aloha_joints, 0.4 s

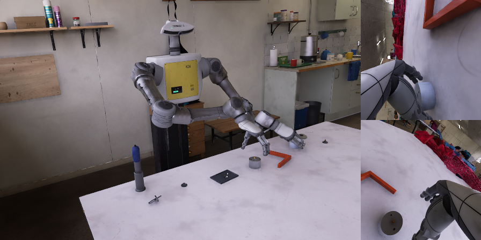R joints 66 21 -79 98 31 -73 77, 630 107 875, 1 0 -100, 94 34 1, 104, tips 9 -10 133, 25 112 135, 6 113 135, -11 113 131. L joints 2 38 -25 106 -21 -74 22, 543 484 784, 2 71 -70, -100 1 -3, 85, tips 10 0 134, 26 -101 136, 7 -101 135, -11 -43 71. Torso joints 733. Base. Camera 1575 -759 1427, -85 43 -29, 47 88 -7
[0.034, 0.666, -0.431, 1.843, -0.358, -1.298, 0.389, 0.82, 0.010, 0.000, 0.134, 0.026, -0.101, 0.136, 0.007, -0.101, 0.135, -0.011, -0.043, 0.071, 1.148, 0.368, -1.380, 1.708, 0.534, -1.278, 1.338, 1.00, 0.009, -0.010, 0.133, 0.025, 0.112, 0.135, 0.006, 0.113, 0.135, -0.011, 0.113, 0.131, 0.733, 0.000, 0.000, 0.000]

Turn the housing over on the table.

[0.033, 0.664, -0.432, 1.839, -0.363, -1.292, 0.392, 0.75, 0.011, -0.004, 0.134, 0.026, -0.098, 0.136, 0.007, -0.096, 0.135, -0.011, -0.043, 0.071, 1.148, 0.368, -1.380, 1.707, 0.534, -1.277, 1.338, 1.00, 0.009, -0.010, 0.133, 0.025, 0.112, 0.135, 0.007, 0.113, 0.135, -0.011, 0.113, 0.131, 0.733, 0.000, 0.000, 0.000]
